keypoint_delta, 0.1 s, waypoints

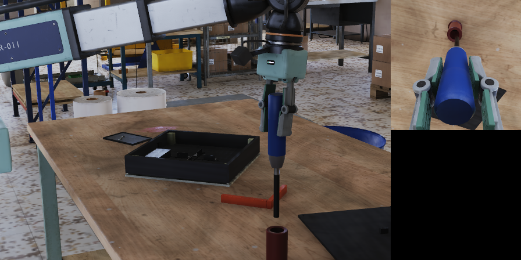R 134 276 1104, -10 99 -8, -60 0 80, 31. Base. Camera 583, -1 25 97, 100 2 0

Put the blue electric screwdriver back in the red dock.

R502505499492498503503499487 B500500500
